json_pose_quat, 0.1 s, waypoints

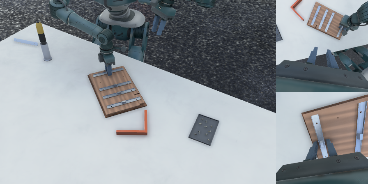R 434 110 787, 1 -1 -100, 77 63 0, 30. L 385 346 1044, 24 -19 -95, -64 -77 -1, 30. Base. Camera 1463 584 1692, -70 -21 -68, -29 96 1
{"right": {"position": [0.434, 0.110, 0.787], "rotation": [0.004, 0.429, 0.903, -0.001], "gripper": 0.030}, "left": {"position": [0.385, 0.346, 1.044], "rotation": [0.051, 0.929, -0.335, 0.150], "gripper": 0.030}, "base": [0.000, 0.000, 0.000]}

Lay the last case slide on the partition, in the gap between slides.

{"right": {"position": [0.433, 0.110, 0.789], "rotation": [-0.003, 0.430, 0.903, -0.001], "gripper": 0.038}, "base": [0.001, 0.000, 0.000]}
